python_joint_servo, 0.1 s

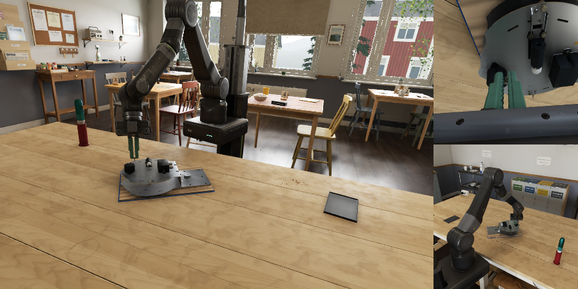R joints -5 51 78 31 36 -64, 656 67 862, 28 33 -90, -74 68 2, 6. Torso joints 463. Base. Camera 1221 768 1227, -80 -50 -34, -55 83 5
arm.servo_j([-0.093, 0.882, 1.364, 0.535, 0.634, -1.117])
arm.gripper.move(0.006)
torso.move(0.463)
base.move(0.000, 0.000, 0.000)

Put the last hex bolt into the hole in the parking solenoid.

arm.servo_j([-0.068, 0.915, 1.335, 0.552, 0.627, -1.193])
arm.gripper.move(0.003)
